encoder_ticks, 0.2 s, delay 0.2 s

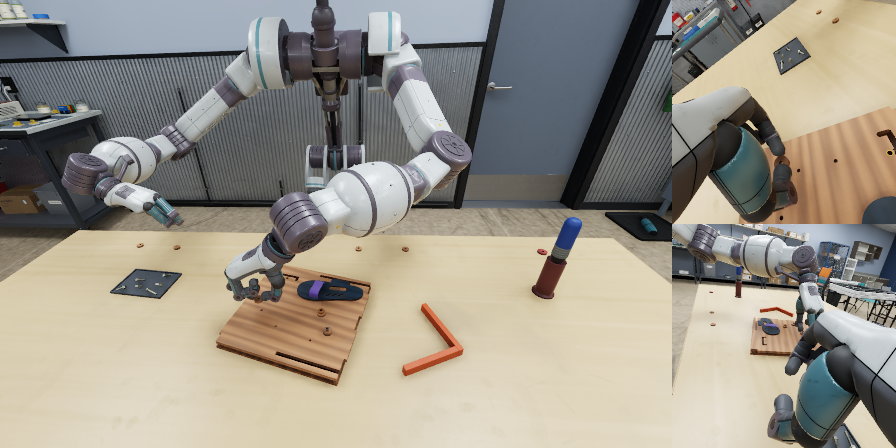R joints 30 55 -1 97 111 -79 -44, 568 -381 131, -20 46 -86, 56 78 28, 16, tips 24 33 133, 26 84 135, 9 54 93. L joints 83 18 -67 73 85 -65 -47, 765 -101 59, 0 -1 -100, 1 100 -1, 4, tips 24 -41 133, 27 -75 135, 9 -55 81. Torso joints 466. Base. Camera 1233 127 550, -85 -9 -52, -8 100 -3
2384,2670,2040,3154,3315,1148,1550,16,24,33,133,26,84,135,9,54,93,2998,2252,1289,2879,3015,1308,1508,4,24,-41,133,27,-75,135,9,-55,81,466,0,0,2048

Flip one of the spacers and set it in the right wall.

2252,2732,2112,3238,3209,1211,1491,15,24,33,133,26,83,135,9,54,92,2989,2245,1286,2865,3008,1315,1497,1,25,-44,132,27,-73,134,9,-55,81,466,0,0,2048
